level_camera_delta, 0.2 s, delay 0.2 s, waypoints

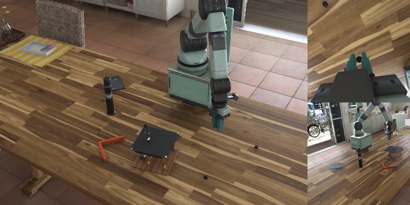R 247 1118 1370, 0 100 0, -63 1 78, 18. Camera 1263, -2 58 82, 100 4 0

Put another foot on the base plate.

R399497489500513500494
